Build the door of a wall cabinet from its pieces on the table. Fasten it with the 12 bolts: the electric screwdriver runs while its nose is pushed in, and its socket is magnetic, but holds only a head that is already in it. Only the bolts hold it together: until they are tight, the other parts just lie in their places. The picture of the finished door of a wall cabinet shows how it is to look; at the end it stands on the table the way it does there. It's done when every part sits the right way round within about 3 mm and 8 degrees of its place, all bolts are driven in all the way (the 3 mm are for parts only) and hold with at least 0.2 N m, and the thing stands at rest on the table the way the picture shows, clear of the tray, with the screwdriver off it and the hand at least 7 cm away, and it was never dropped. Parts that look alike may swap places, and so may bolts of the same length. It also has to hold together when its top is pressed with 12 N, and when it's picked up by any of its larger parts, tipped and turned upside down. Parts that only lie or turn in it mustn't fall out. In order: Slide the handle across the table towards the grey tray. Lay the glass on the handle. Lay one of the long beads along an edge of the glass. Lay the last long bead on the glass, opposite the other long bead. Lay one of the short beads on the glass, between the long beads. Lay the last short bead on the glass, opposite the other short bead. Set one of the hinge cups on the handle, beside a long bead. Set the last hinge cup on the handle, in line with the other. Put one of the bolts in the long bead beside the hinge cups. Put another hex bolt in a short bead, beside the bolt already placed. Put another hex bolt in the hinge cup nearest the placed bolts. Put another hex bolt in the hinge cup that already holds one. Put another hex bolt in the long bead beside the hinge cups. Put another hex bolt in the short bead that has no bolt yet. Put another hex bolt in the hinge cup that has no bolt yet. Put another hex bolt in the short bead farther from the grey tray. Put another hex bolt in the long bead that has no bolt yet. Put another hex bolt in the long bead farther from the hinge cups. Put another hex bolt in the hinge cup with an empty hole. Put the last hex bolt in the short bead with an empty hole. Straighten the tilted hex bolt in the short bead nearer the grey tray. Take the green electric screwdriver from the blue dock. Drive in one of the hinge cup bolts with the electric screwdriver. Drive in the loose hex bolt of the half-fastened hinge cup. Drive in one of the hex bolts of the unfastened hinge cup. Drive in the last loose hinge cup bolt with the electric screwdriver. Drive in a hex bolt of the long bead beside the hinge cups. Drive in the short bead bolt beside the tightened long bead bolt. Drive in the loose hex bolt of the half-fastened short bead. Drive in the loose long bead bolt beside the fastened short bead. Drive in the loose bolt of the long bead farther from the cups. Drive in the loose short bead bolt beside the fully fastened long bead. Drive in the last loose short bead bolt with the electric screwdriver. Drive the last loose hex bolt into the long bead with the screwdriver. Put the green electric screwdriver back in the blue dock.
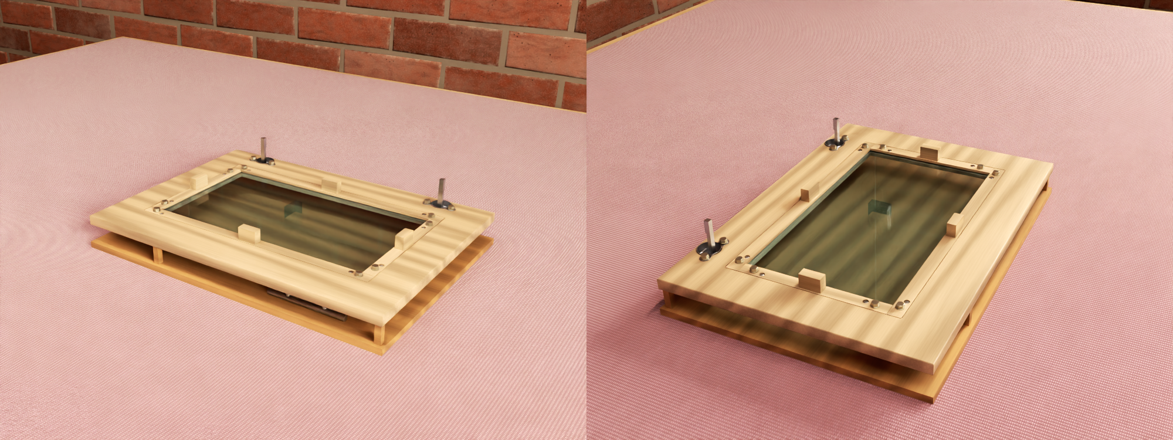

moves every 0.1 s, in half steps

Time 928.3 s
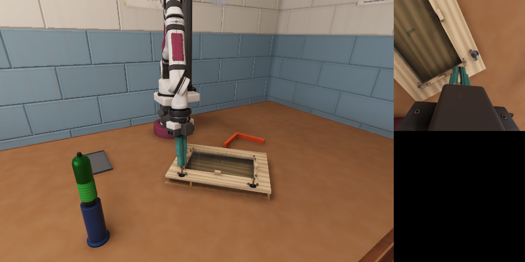C524 R488597398504599488428494430005

hold
hold
hold
hold
R500502498
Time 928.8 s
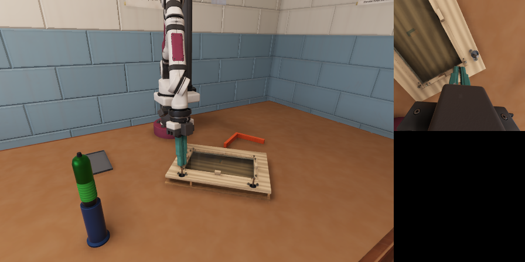C524 R488597398504599488428494430005

hold
R500502500
hold
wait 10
R500502500500500500514
R500500500500500500507
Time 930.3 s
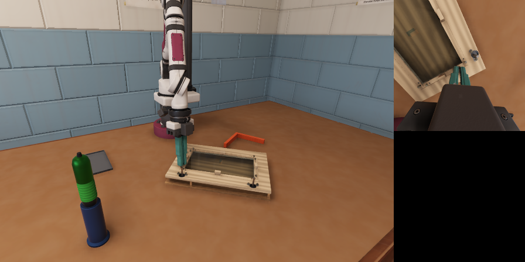C524 R488597398504599487428494430005

hold
hold
hold
hold
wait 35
R500496500
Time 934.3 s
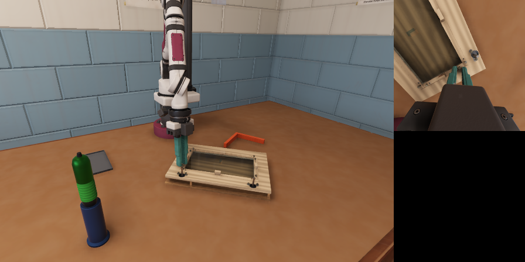C524 R488597398504599488428494430012

R500482500
R503468495
R513464470497506495500
R525466444494514490500
R535474426492520488500
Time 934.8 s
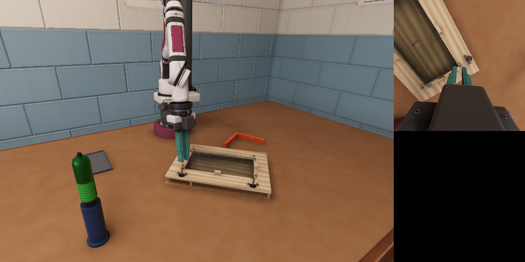C524 R490590392506599485425495434012

R541482417491522486500
R540488419491520486500
R534496430492516488500
R522510454496510491500
R511520478
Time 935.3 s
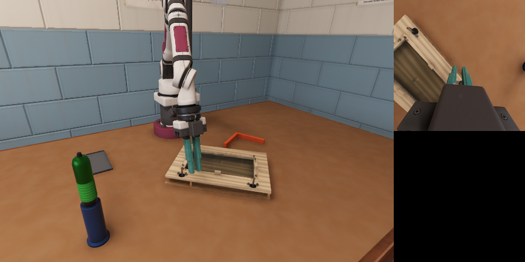C524 R499588374513597479415500447012

R502514490498502498500
hold
R500502500498500500500
hold
R500500500
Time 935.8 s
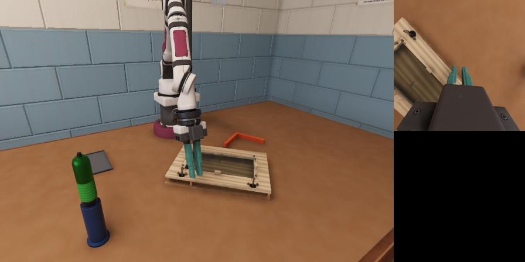C524 R499590372514596478415500448012

hold
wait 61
R497492495500504500500
R490480490502512500540
R478472479505524503540
R466472468507536508540
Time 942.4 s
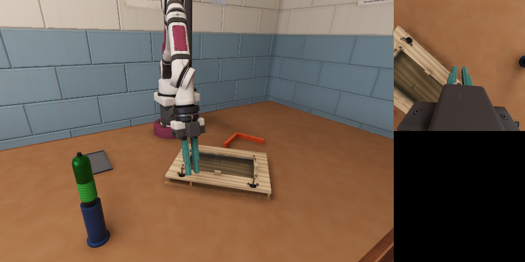C524 R496586369510597479409500459019

R456474460506546511540
R450474456503554515528
R446476455500556516500
R446478455498556520500
R450480458493556521500
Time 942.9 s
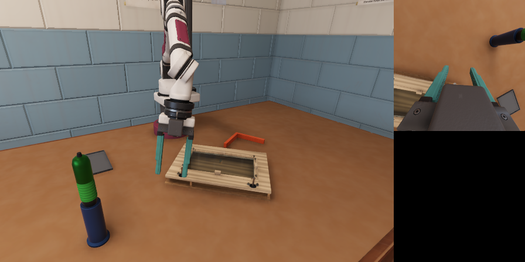C524 R482579358486597481401487507054

R451480463489554522500
R452482465485554523500
R457484464483554523500
R461484465479550522500
R460486467477550522500
